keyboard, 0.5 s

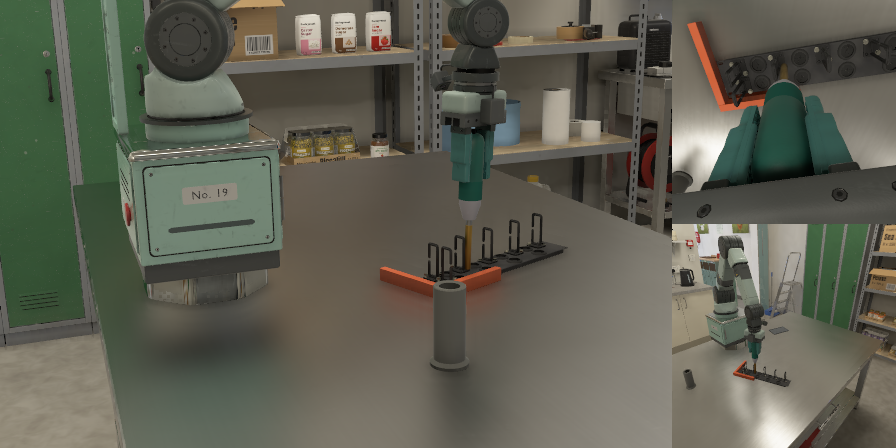R 197 285 1337, -4 100 -2, 76 4 65, 36. Camera 449, -1 26 97, 100 3 0

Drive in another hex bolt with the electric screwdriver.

> x10
